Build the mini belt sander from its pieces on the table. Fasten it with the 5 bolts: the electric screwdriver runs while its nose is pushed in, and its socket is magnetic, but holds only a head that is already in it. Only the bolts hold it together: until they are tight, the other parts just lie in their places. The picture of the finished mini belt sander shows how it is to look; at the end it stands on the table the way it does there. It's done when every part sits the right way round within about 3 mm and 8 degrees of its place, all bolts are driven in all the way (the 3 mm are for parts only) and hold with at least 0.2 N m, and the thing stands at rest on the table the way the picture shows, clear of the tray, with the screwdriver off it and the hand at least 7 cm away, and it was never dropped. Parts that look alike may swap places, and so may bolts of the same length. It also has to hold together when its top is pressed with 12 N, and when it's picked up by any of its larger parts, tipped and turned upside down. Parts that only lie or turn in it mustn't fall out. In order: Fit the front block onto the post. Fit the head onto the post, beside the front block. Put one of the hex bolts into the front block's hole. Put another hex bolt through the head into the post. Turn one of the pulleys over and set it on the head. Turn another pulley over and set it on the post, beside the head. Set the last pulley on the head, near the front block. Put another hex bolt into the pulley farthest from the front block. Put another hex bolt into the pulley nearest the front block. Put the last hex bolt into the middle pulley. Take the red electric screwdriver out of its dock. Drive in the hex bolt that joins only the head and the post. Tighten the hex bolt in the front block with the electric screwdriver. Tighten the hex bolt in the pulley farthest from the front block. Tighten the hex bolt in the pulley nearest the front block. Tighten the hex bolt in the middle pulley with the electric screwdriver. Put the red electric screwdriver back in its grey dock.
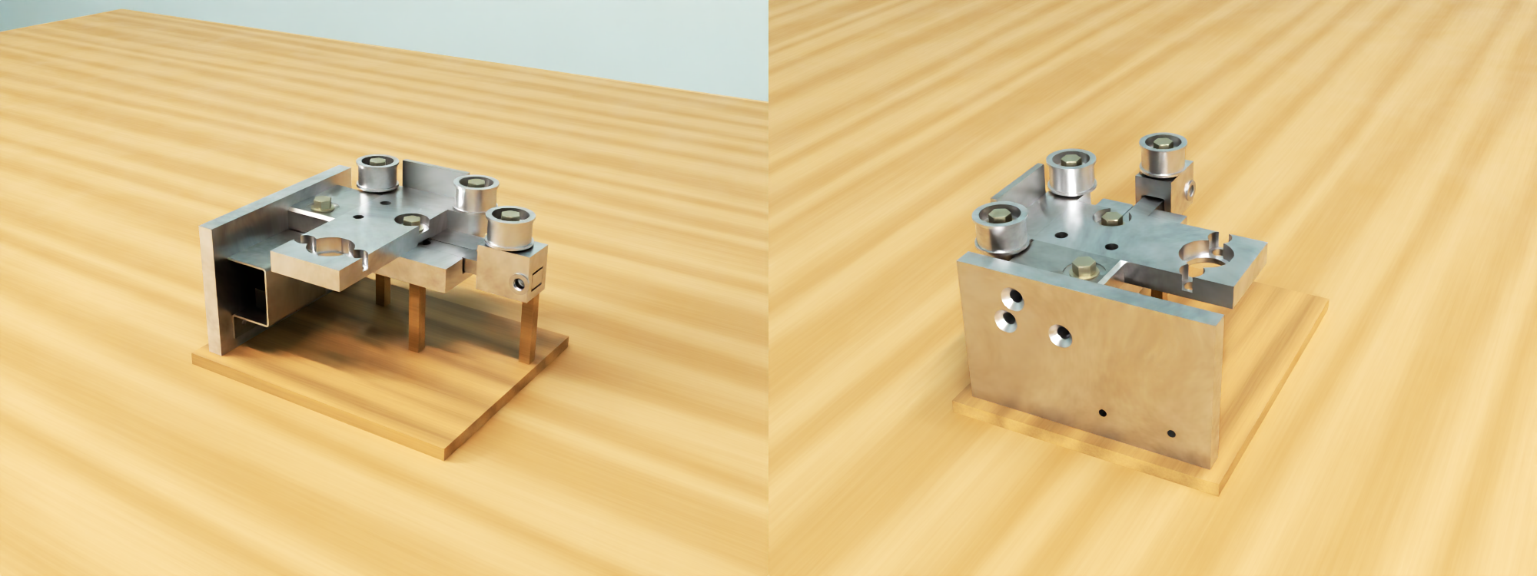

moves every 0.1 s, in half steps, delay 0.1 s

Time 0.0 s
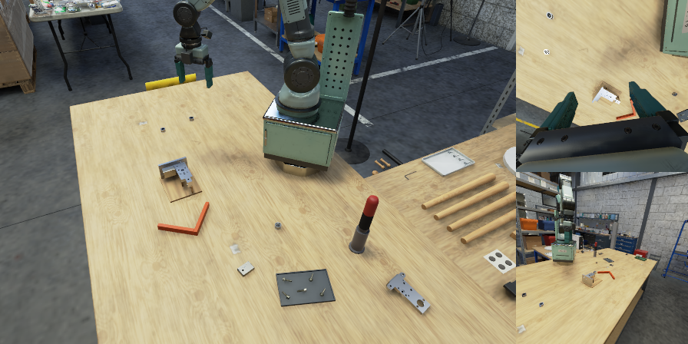C541 R446630513500600500595500468094e513525509

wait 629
R501496492500498500500
R502490475500494500500
R502490453500488500500
R503496426500482500500
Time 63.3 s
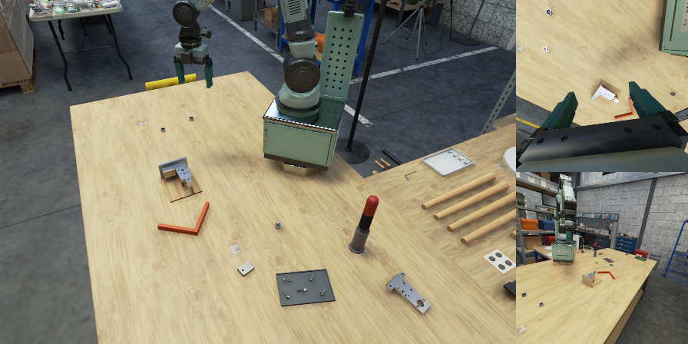C541 R447629508499600500596501472094e515525508

R506504406500478500493
R508508395500478500500
R510512393500476500487
R513514390500476500500
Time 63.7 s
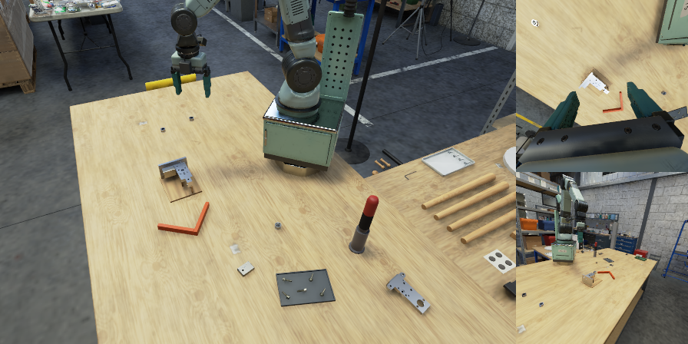C541 R448630487499600500599501488081e513526504

R516518396498476500494
R518522397498478500500
R522526395500478500495
R526528396500478500500
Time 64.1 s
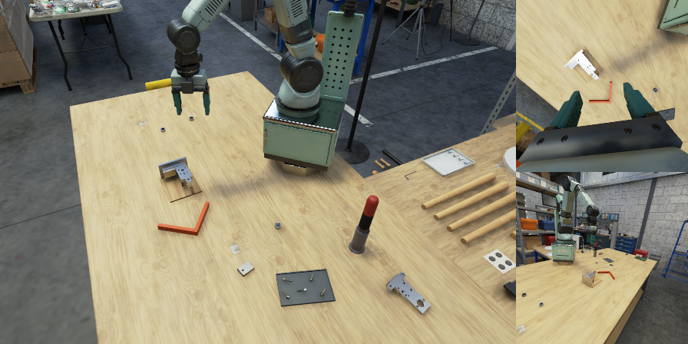C541 R451635465499600500600501504070e508527498

R530532395498478500496
R531532399498478500500
R533532399500480500495
R534532403500480500500
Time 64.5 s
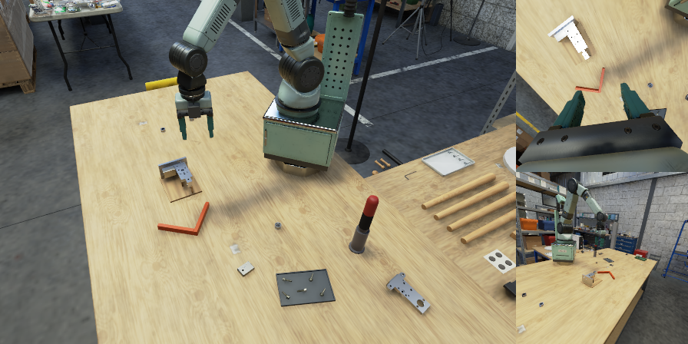C541 R458641443499600500598501520061e502531488

R538536402500480498495
R540540402498480500500
R541542408498480500495
R545546409498480500500
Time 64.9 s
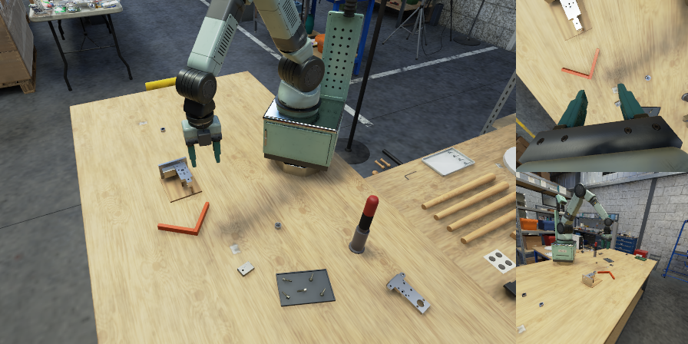C541 R466650423500600500594500534051e497538476

R548548412500480500500
R548550416500482500500
R549554418500482500500
R549560422498482500500
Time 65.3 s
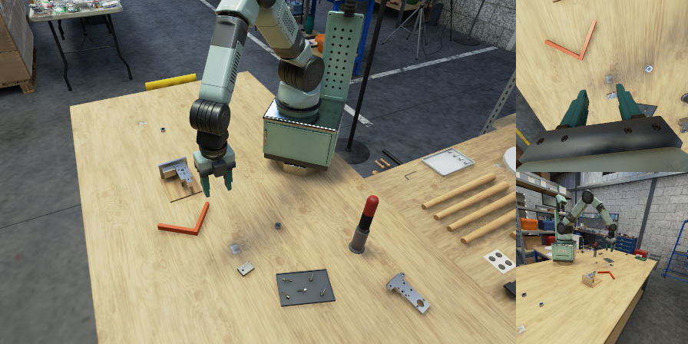C541 R475660405500600500588500547051e496546461

R548566429498484500500
R551576430500484500500
R546580437500484500500
R545586443498486500500
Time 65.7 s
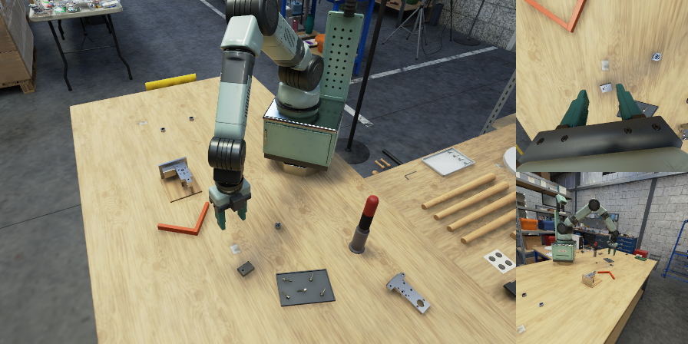C541 R486676390500600500582500557051e496559446

R537590455498488500500
R534596462498490500500
R525594471500494500500
R517582481500496500500
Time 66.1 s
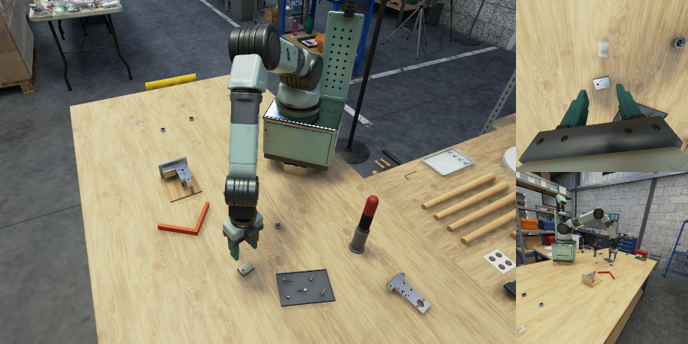C541 R492695382500600500578500563051e498574435

R508568488
R503548493
R500528498
R500512500
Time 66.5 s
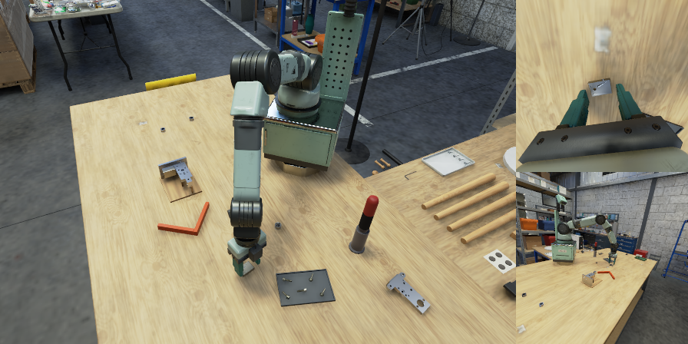C541 R493706380500600500577500563051e498583430

hold
hold
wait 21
R500502498
R498506498500498500500
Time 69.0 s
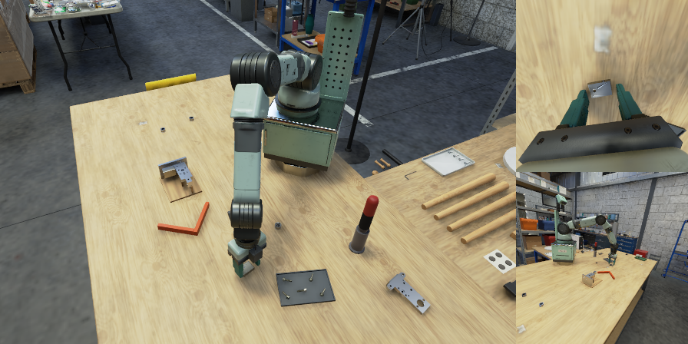C541 R493706380500600500577500563051e499583430

R496510501
R496510501
R498512500
R500510500
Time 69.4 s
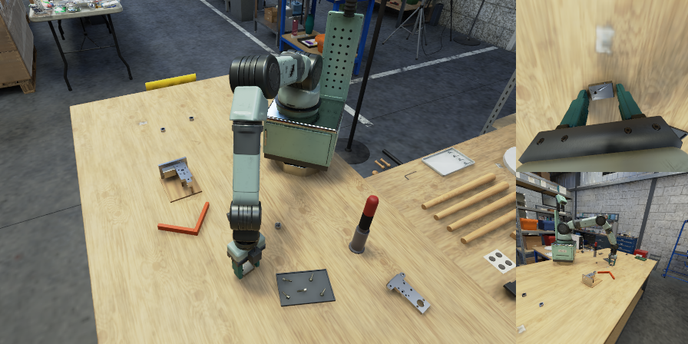C541 R493708380500600500577500564051e498585430

R500506500500500500460
R500502500500500500460
R500502500500500500460
hold
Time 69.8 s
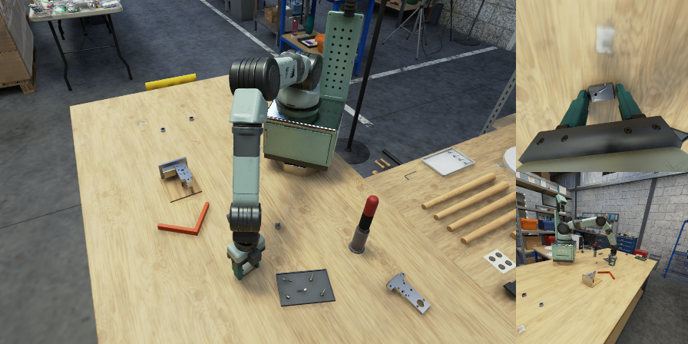C541 R493709380500600500577500564042e498586430

R500500500500500500490
R500500500500500500490
R500500500500500500490
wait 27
R500490500
R498472500
R493452505
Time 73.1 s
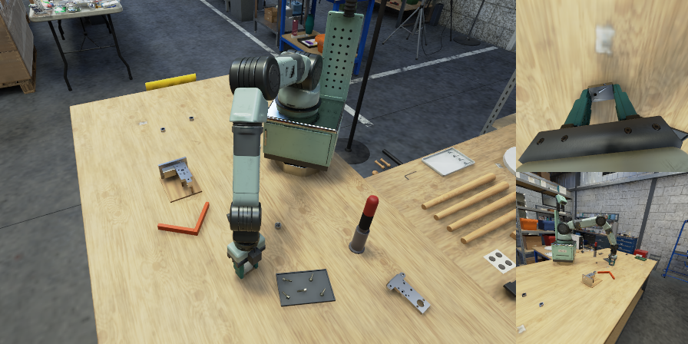C541 R493707380500600500577500564042e498584430

R487438517
R472434539500502500500
R458438562500504500500
R448450582500506500500
